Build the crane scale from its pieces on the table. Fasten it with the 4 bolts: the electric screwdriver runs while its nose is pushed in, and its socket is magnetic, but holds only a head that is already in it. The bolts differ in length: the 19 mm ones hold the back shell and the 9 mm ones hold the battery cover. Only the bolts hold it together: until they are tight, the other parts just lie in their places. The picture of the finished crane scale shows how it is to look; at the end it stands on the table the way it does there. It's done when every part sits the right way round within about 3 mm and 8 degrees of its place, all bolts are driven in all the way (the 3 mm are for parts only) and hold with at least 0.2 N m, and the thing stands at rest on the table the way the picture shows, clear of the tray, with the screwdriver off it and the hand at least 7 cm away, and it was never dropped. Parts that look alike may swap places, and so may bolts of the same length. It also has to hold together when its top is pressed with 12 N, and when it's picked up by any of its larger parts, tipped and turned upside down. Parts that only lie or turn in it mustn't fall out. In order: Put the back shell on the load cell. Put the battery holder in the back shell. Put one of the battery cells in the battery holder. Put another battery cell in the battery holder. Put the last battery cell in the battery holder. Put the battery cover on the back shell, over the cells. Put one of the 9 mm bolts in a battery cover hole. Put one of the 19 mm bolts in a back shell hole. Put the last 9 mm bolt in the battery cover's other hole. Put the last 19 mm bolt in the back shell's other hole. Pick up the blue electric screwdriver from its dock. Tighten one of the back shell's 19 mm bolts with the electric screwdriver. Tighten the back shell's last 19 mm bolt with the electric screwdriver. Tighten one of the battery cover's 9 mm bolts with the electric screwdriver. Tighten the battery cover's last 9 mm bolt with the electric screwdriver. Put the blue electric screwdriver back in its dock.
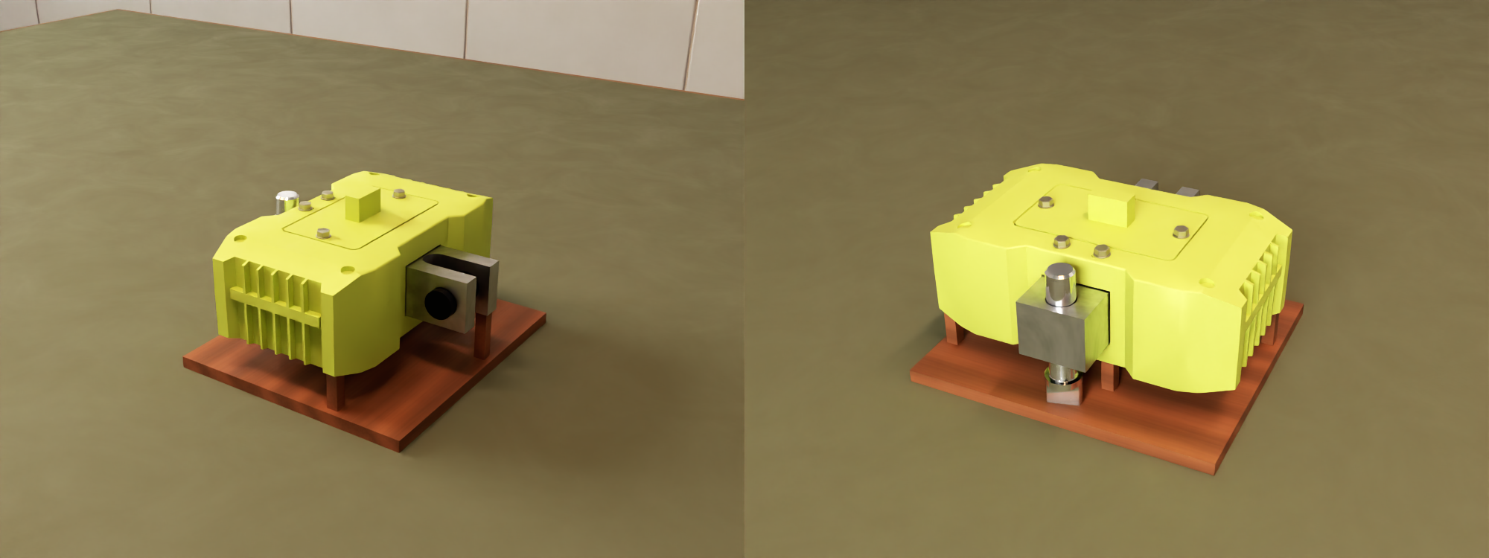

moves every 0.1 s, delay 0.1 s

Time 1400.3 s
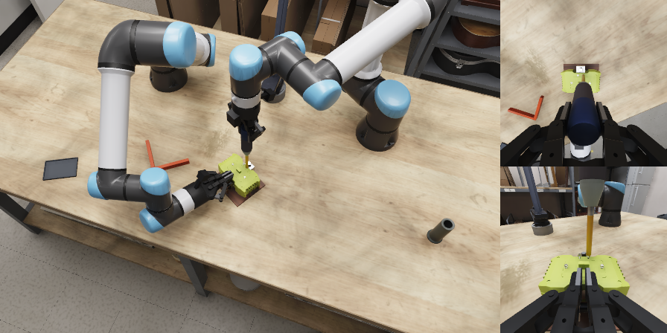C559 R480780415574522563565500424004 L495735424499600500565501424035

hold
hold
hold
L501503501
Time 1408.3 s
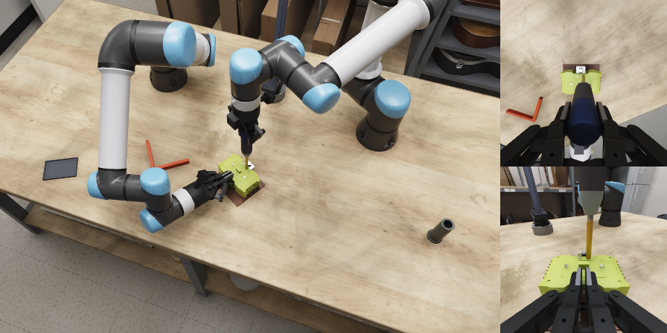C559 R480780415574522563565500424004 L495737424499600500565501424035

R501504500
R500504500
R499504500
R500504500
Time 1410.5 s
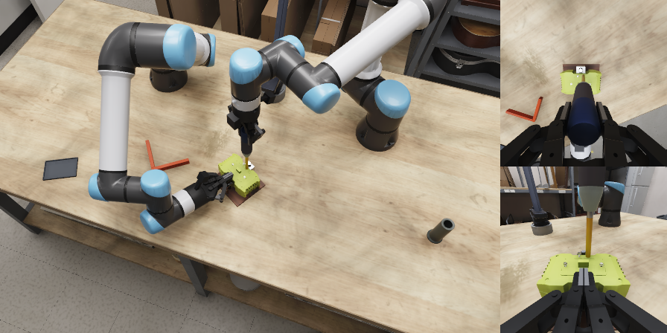C559 R480781415575521563565500424000 L495737424499600500565501424035

L500494501
L501489501
L500484502501500499500
L495486505
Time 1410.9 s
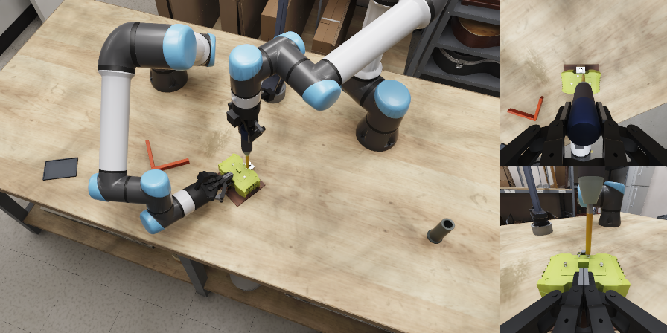C559 R480781415575521563565500424000 L495733424500600500565501424035

L491493508500500499500
L492500508
L494503505
L497502502
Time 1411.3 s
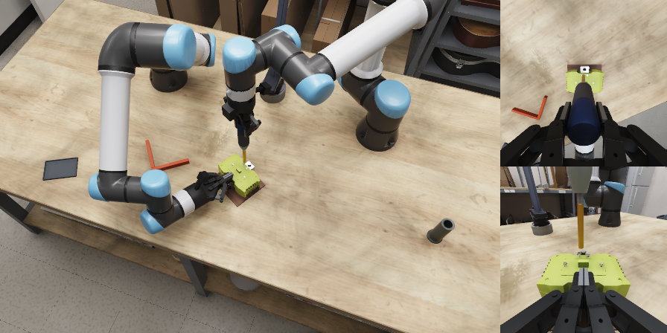C559 R480781415575521563565500424000 L492732428501600500565500424035

hold
L500499500
hold
hold
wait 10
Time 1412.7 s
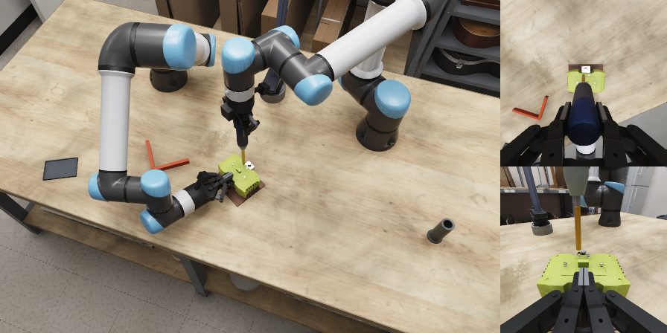C559 R480781415575521563565500424000 L492733428500600500565500424035

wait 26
L500500500
L500502499
L500504499
L500505500
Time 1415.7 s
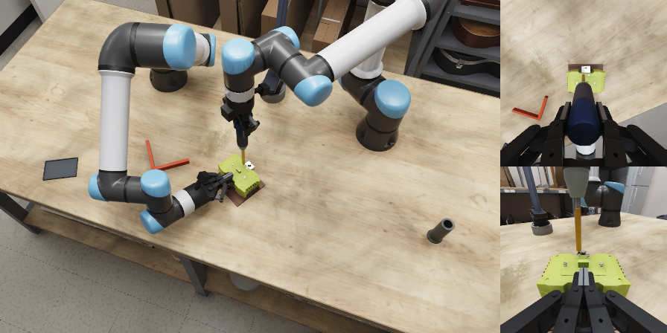C559 R480781415575521563565500424000 L492734427501600500565500424035

L499504500
L500504500
hold
hold
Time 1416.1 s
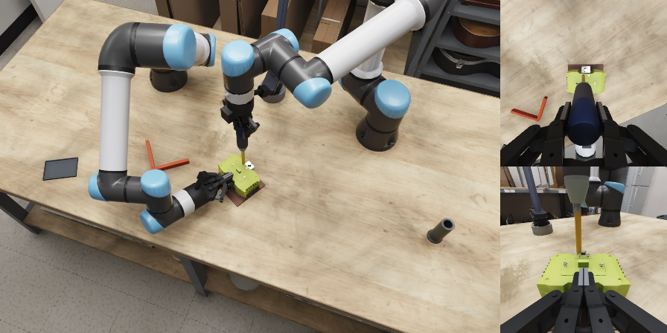C559 R480781415575521563565500424000 L492735427500600500565500424035

L500503500
hold
hold
L500503500
hold
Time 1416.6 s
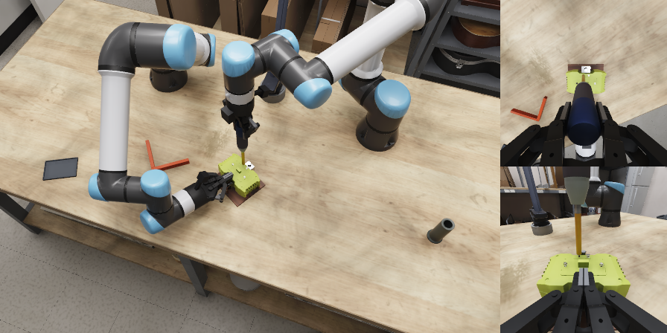C559 R480781415575521563565500424000 L491735427500600500565500424035

L500503500
hold
L500504500
hold
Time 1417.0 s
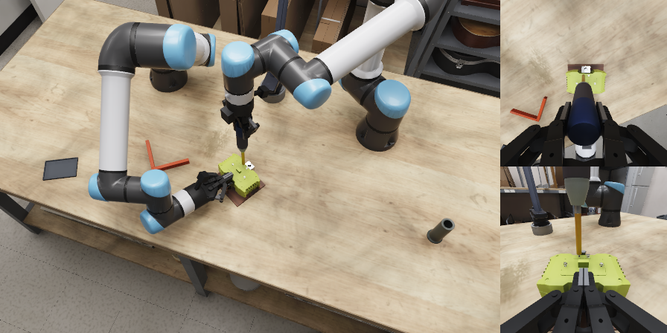C559 R480781415575521563565500424000 L491735427500600500565500424035

hold
hold
hold
hold
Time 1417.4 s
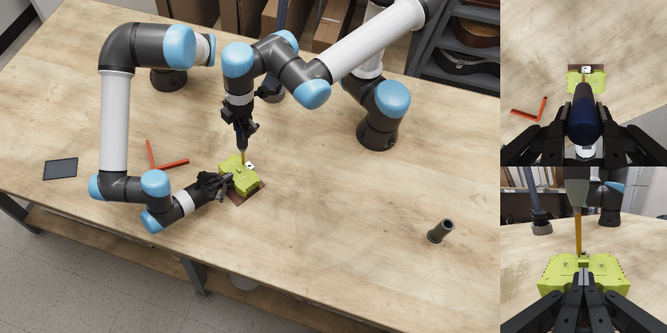C559 R480781415575521563565500424000 L491736427501600500565500424035

L500504501
hold
hold
hold
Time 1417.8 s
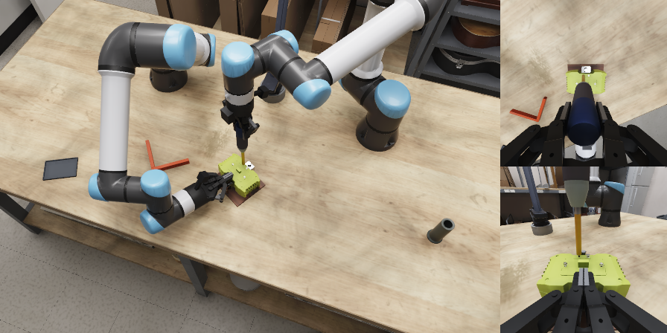C559 R480781415575521563565500424000 L491736427501600500565500424035

L501503500
hold
L500504500
hold
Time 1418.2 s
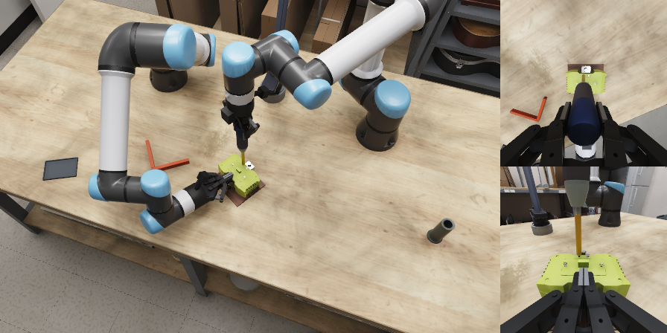C559 R480781415575521563565500424000 L491736427500600500565500424035

hold
hold
hold
hold
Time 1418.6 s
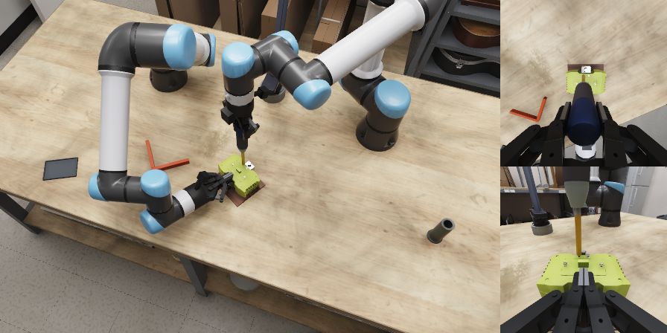C559 R480781415575521563565500424000 L491736427500600500565500424035

L500504500
hold
hold
hold
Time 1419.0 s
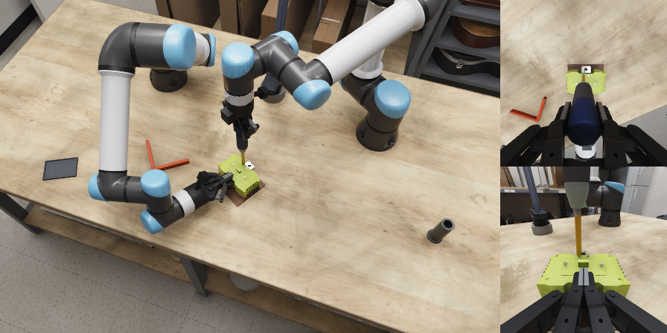C559 R480781415575521563565500424000 L491736427501600500565500424035

hold
L501504501
hold
hold
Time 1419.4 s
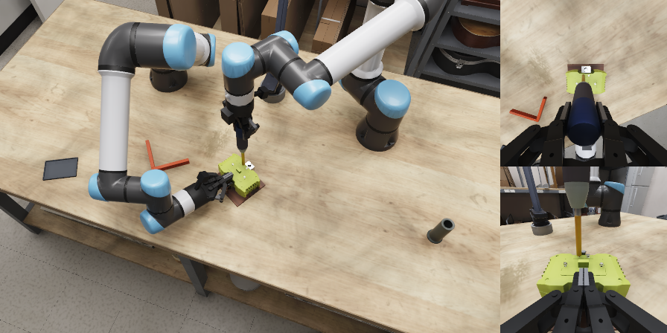C559 R480781415575521563565500424000 L491736427500600500565500424035

L500504500
hold
hold
hold
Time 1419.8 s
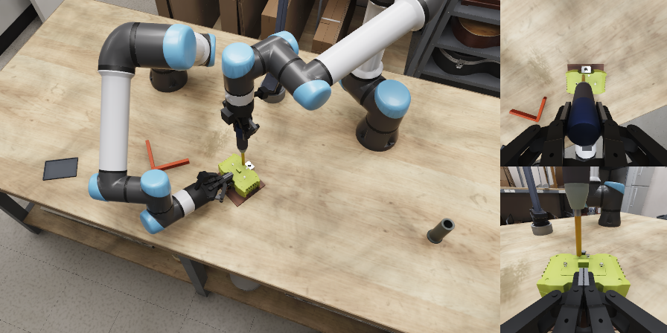C559 R480781415575521563565500424000 L491737427500600500565500424035

hold
hold
L501504500
hold
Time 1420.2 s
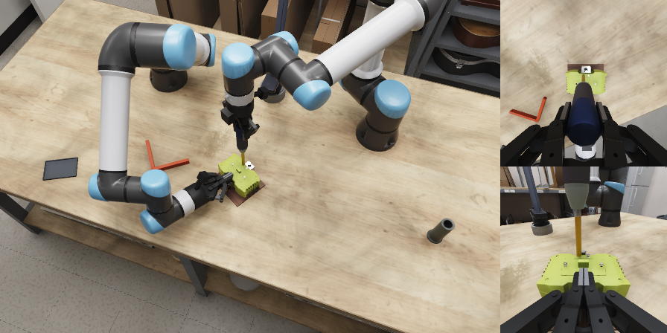C559 R480781415575521563565500424000 L491737427500600500565500424035

L500504500
hold
hold
hold
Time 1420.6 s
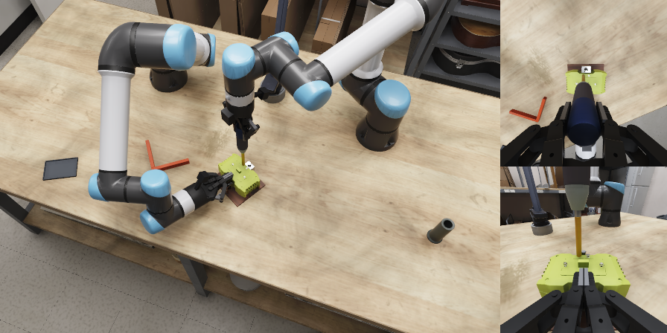C559 R480781415575521563565500424000 L491737427500600500565500424035

hold
hold
hold
L500504500
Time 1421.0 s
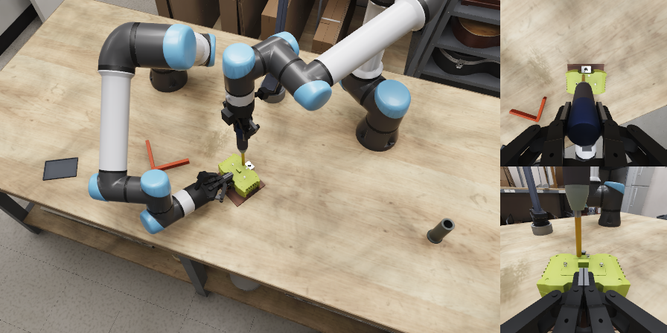C559 R480781415575521563565500424000 L491737427500600500565500424035

hold
hold
hold
hold
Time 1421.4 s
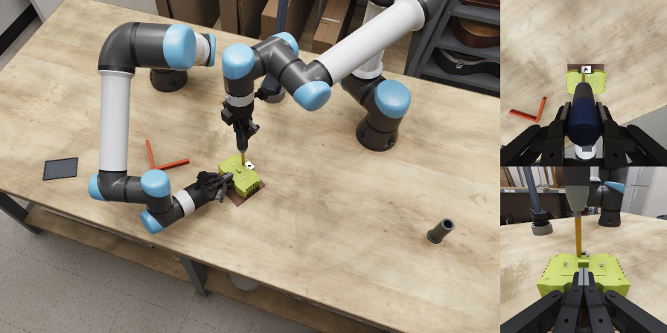C559 R480781415575521563565500424000 L491737427500600500565500424035

hold
L501504501
hold
hold
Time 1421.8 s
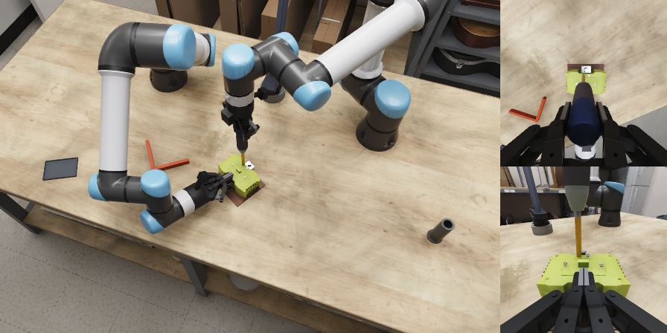C559 R480781415575521563565500424000 L491737427500600500565500424035

hold
hold
hold
hold
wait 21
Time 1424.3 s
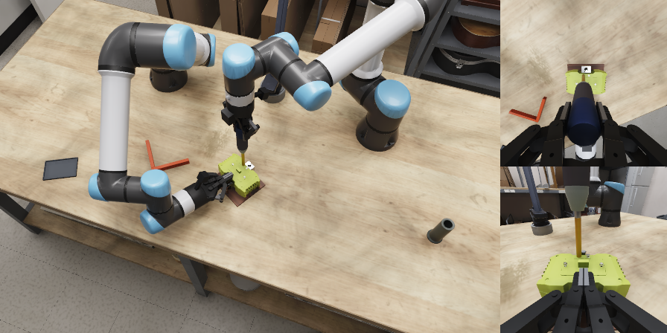C559 R480781415575521563565500424000 L491737427500600500565500424035

hold
hold
hold
hold
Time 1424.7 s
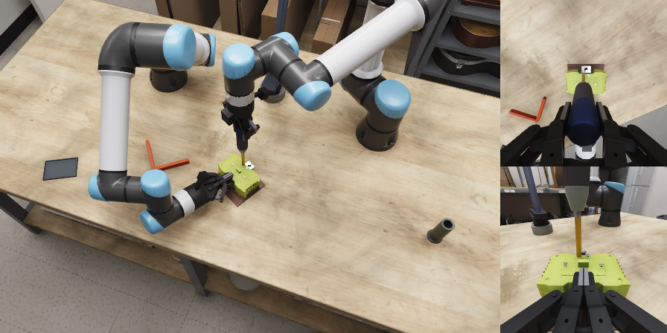C559 R480781415575521563565500424000 L491737427500600500565500424035

hold
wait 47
L500502500
L500497500
L500492501
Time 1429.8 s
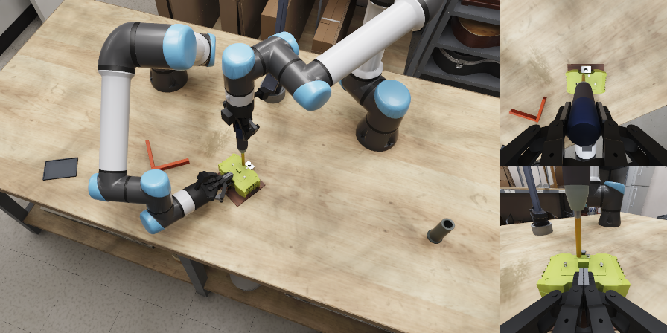C559 R480781415575521563565500424000 L491736427500600500565500424035

L499487501
L494483500
L483488499
L475497499
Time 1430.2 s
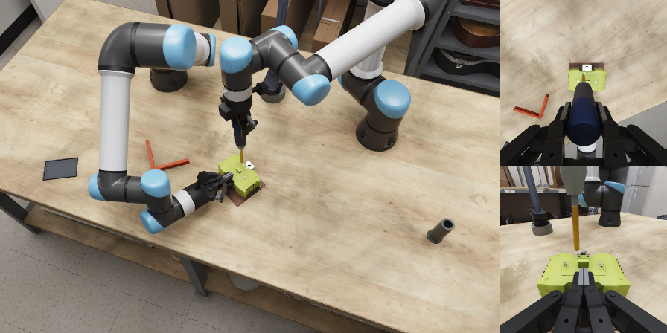C559 R480781415575521563565500424000 L488731427500600500565500424035

L480504499
L490506500500500500500
L497504500
hold
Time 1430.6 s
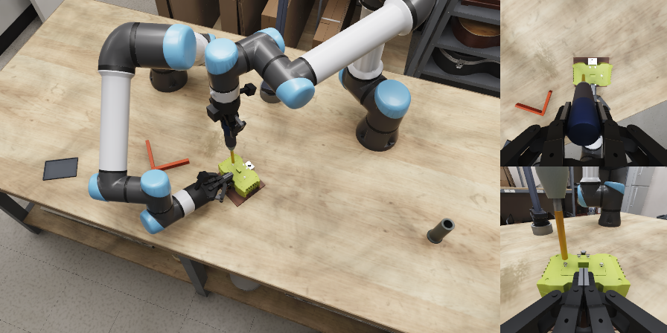C559 R480781415575521563565500424000 L482734427501600500565499424035

hold
hold
hold
hold
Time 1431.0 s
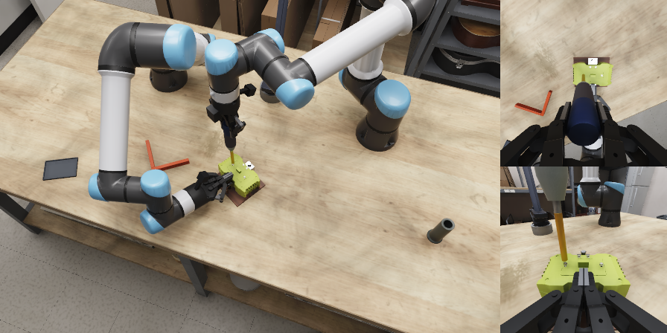C559 R480781415575521563565500424000 L482734427501600500565500424035

hold
hold
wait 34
L499501499
L498503499
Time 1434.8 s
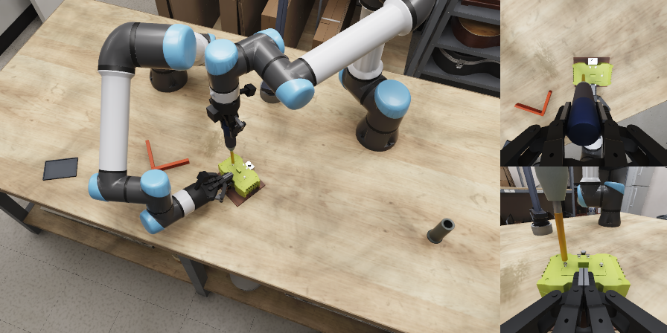C559 R480781415575521563565500424000 L482734427501600500565500424035

L499505499
L500504500
L500504500
hold
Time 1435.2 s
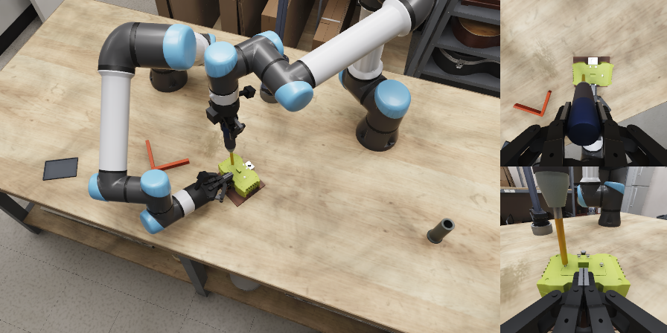C559 R480781415575521563565500424000 L482735427501600500565499424035

hold
L500503500
hold
L500503500
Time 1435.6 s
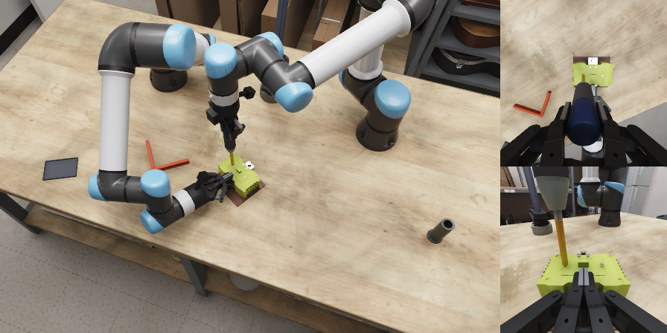C559 R480781415575521563565500424000 L482736427501600500565499424035

hold
hold
L500503500
hold
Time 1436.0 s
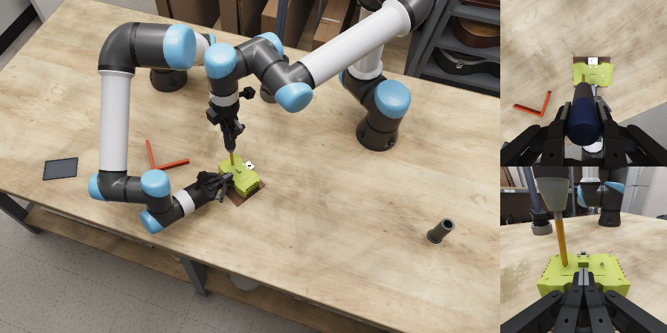C559 R480781415575521563565500424000 L482736427501600500565499424035

L500504500
hold
hold
hold
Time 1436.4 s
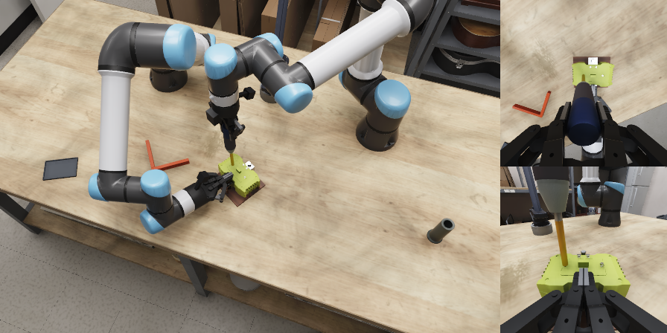C559 R480781415575521563565500424000 L482737427501600500565499424035

hold
hold
hold
L500504500
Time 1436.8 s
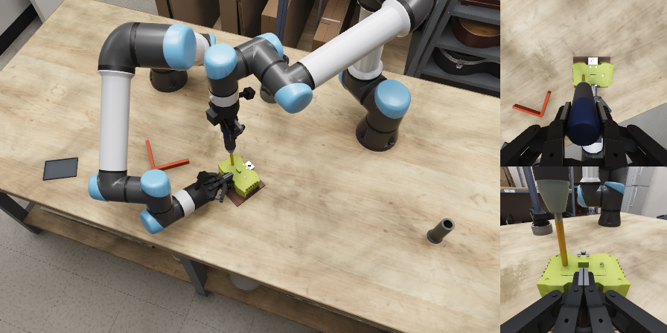C559 R480781415575521563565500424000 L482737427501600500565499424035

hold
hold
hold
hold
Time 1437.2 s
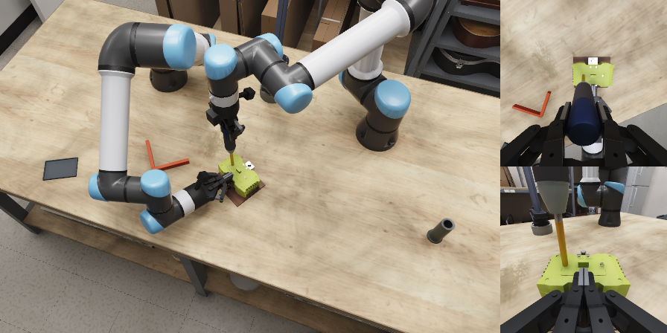C559 R480781415575521563565500424000 L482737427501600500565499424035

hold
hold
L500504501
hold
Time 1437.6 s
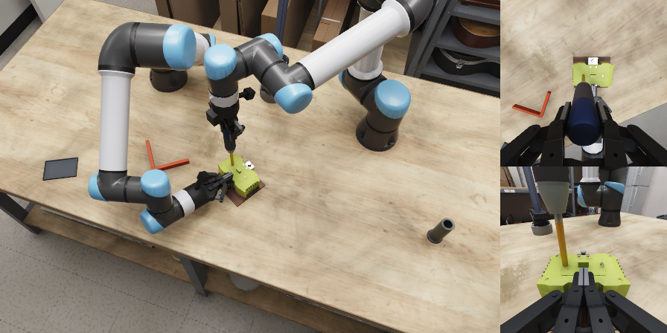C559 R480781415575521563565500424000 L482737427501600500565499424035

hold
hold
hold
hold
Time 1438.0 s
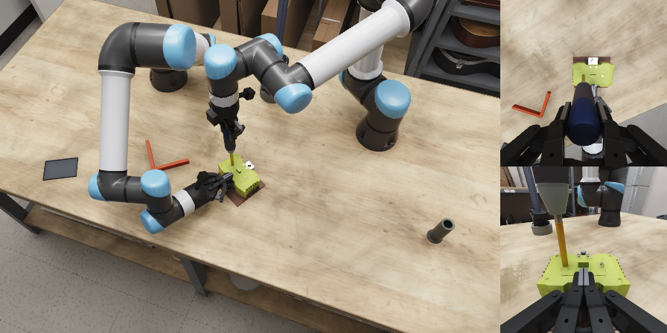C559 R480781415575521563565500424000 L482737427501600500565499424035

hold
L500504500
hold
hold
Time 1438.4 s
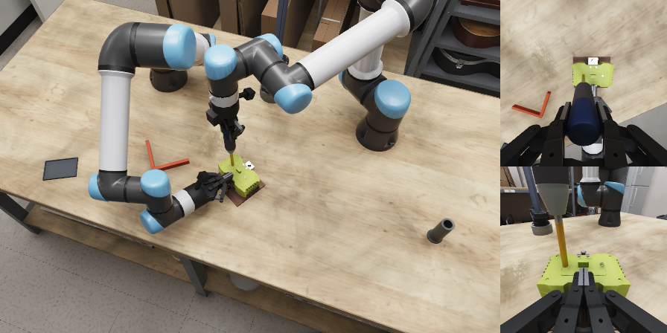C559 R480781415575521563565500424000 L482737427501600500565499424035

hold
hold
hold
hold
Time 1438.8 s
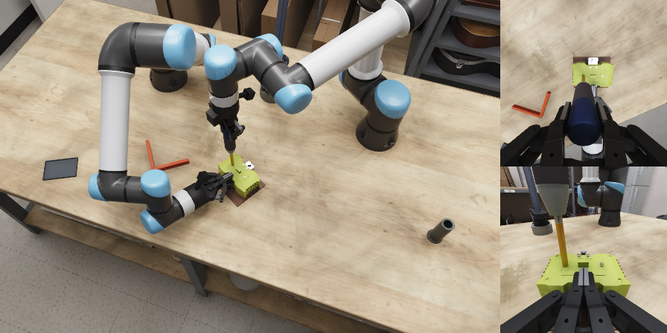C559 R480781415575521563565500424000 L482737427501600500565499424035

hold
hold
hold
hold
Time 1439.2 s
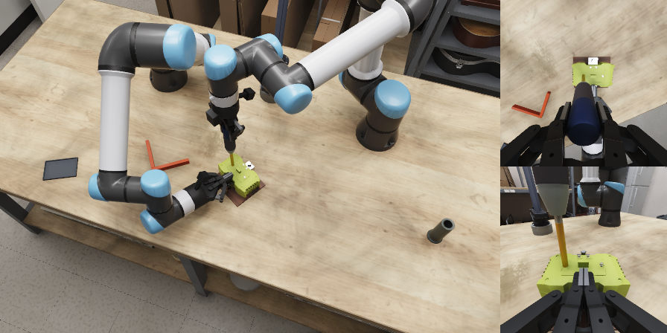C559 R480781415575521563565500424000 L482737427501600500565499424035

hold
hold
L500500500
L500495500
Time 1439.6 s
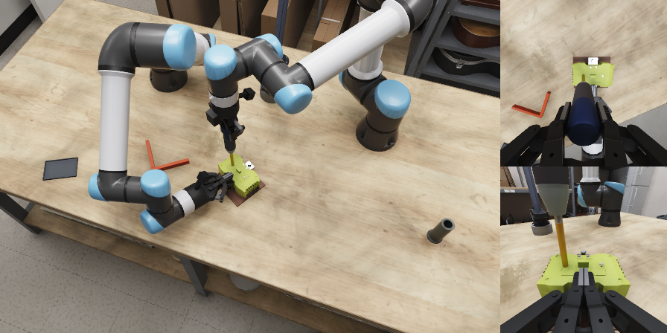C559 R480781415575521563565500424000 L482737427501600500565499424035

L501489500
L501484498
L506484492
L514491484500500500500
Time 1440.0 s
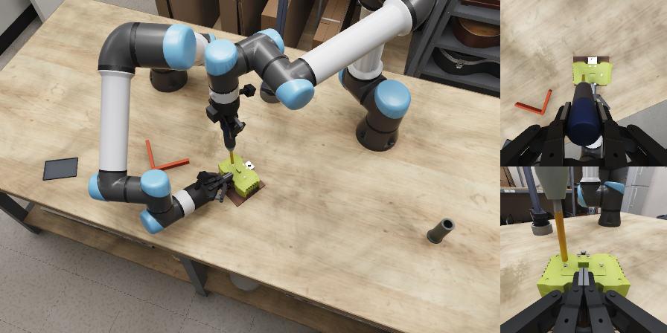C559 R480781415575521563565500424000 L483732426501600500565500424035

L520496479
L522498477
L518501481499500500500
L510505489
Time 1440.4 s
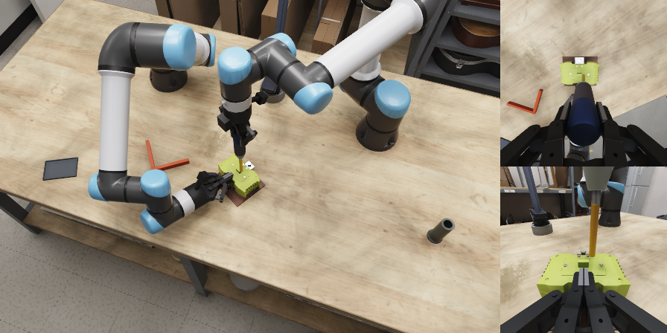C559 R480781415575521563565500424000 L491732417500600500565500424035

L504506495
hold
hold
hold
